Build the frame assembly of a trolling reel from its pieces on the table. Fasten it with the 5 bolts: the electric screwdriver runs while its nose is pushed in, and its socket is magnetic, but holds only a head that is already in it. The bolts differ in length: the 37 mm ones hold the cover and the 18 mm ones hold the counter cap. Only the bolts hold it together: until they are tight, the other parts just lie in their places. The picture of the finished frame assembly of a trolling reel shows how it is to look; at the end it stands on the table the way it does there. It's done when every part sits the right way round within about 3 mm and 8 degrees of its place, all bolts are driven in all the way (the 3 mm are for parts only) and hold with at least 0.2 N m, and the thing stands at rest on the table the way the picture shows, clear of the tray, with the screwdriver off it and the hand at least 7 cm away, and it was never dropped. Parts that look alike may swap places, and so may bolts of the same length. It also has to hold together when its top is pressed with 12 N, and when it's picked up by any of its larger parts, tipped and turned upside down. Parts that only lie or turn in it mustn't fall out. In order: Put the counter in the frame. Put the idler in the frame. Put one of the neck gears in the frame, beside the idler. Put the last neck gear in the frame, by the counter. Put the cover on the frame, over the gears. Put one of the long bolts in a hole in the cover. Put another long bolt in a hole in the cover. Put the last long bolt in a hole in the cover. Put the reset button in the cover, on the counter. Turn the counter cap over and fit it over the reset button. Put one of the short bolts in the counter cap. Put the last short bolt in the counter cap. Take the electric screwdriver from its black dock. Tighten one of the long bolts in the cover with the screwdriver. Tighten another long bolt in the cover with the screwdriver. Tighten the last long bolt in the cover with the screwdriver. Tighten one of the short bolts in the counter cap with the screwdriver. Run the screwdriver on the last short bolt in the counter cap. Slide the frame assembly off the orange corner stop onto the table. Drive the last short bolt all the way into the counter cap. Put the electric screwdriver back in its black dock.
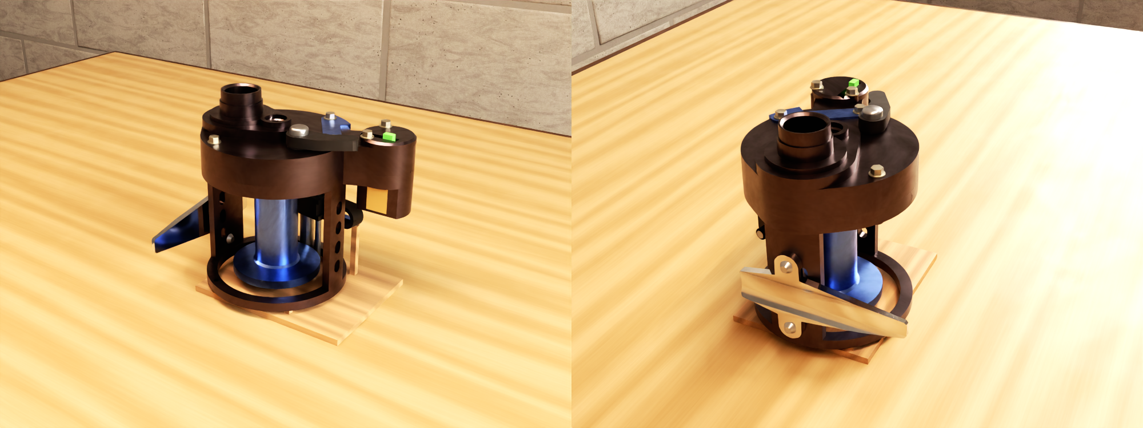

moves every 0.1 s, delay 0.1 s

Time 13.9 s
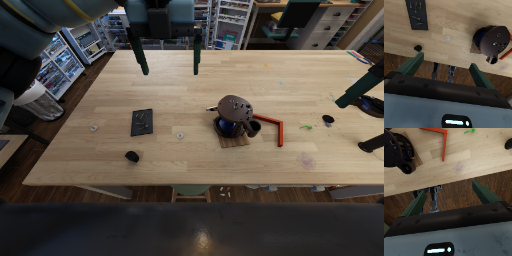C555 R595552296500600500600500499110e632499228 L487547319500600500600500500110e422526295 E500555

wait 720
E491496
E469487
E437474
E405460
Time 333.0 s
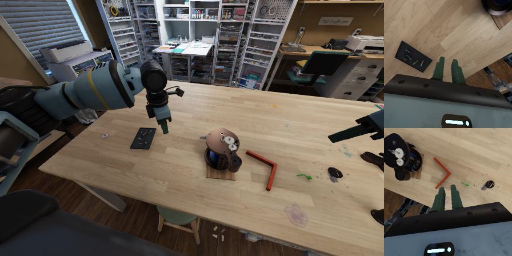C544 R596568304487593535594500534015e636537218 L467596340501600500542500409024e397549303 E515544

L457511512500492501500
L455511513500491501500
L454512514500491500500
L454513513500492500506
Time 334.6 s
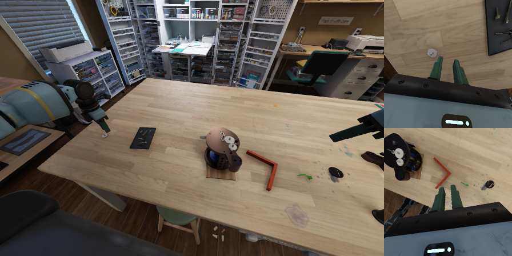C544 R596566304487593535594500534015e636537218 L389617362501600500581499442026e375553287 E515544

L489503504
hold
hold
hold
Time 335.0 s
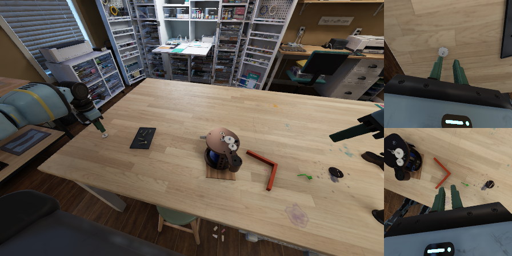C544 R596567304487593535594500534015e636537218 L384618363500600501583500444026e376554287 E515544

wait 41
L499501500500499500500
L496505502500496500500
L494510504500493500500
L493514505499492500500
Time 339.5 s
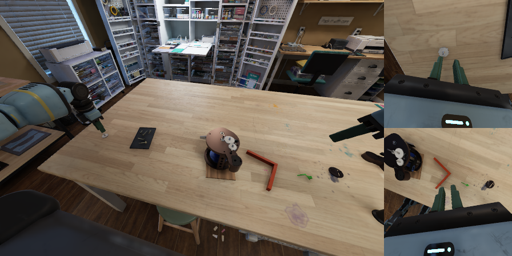C544 R596567304487593535594500534015e636537218 L383619363500600501585500448026e377555288 E515544

L494516504499493500500
L497515503500496500500
L499514501
L500513501
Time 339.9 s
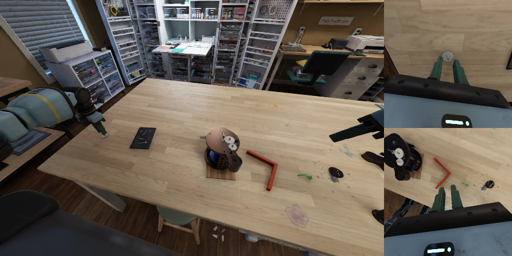C544 R596567304487593535594500534015e636537218 L381626365501600500589499455026e379558290 E515544

L500511501
L500506501
hold
hold
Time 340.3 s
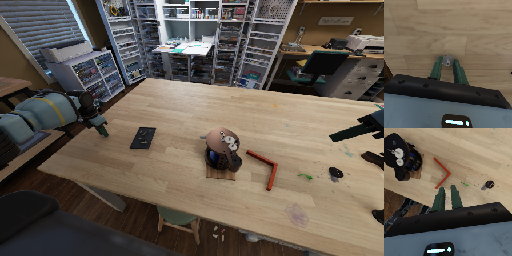C544 R596567304487593535594500534015e636537218 L381630365500600500589500455026e380559291 E515544

hold
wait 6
L500500499500500500474
L500501499
hold
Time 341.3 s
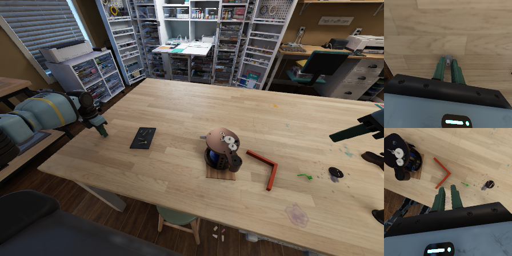C544 R596567304487593535594500534015e636537218 L381630365500600500589500455007e380559291 E515544

hold
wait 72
L500494500
L501484499
L511476496500503500500
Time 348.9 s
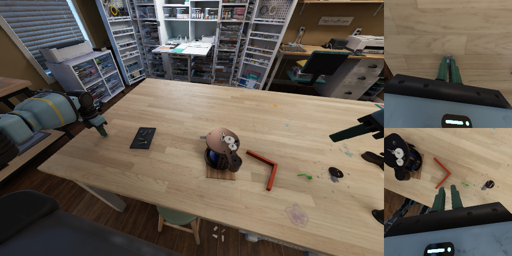C544 R596567304487593535594500534015e636537218 L381628365500600500589500455007e379558290 E515544

L523475493500506500500e492486494
L534480490500510500500
L540486488500512500500
L544490486499512500500
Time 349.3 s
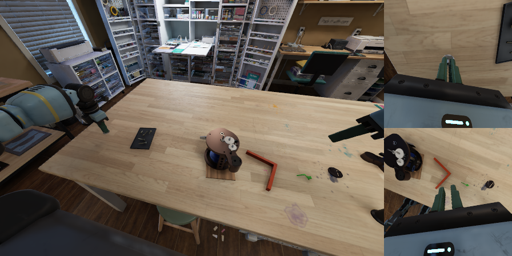C544 R596568304487593535594500534015e636537219 L393619362500600500583500445007e376554288 E515544

L545489485499512500500
L545490485500513499500
L544491485500513499500e503496504
L544491485499513500500
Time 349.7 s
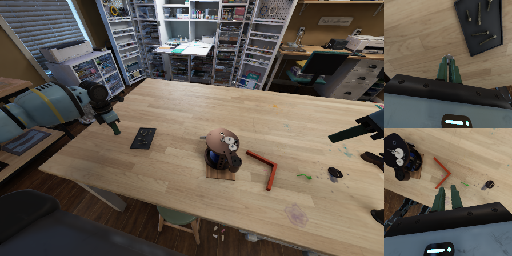C544 R596567304487593535594500534015e636537218 L412615355500600501571500430006e376553288 E515544

L544490486499513500500
L544490486500513499500
L544491486500513499500
L544491486500513500500e516496513
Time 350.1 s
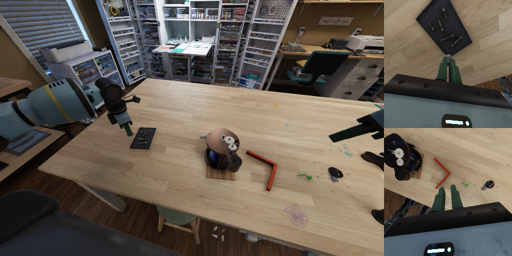C544 R596567304487593535594500534015e636537218 L431610348500600500556500417007e381552292 E515544

L544491486500512500500
L544490486500512500500
L543490485499513500500
L543487485499513500500
